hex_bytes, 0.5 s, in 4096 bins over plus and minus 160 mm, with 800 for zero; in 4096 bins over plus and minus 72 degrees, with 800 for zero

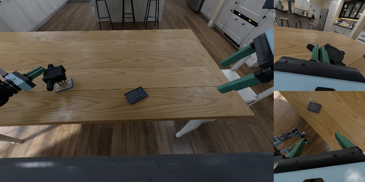R 246 205 206, -37 91 21, 48 0 88, 102. L -500 372 408, 48 5 88, 88 0 -48, 8. Base. Head -1 54. Camera 1253, 0 81 59, 100 0 0

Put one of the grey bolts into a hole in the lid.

8008008008008008001238008008007FE801803CA4800800800800800
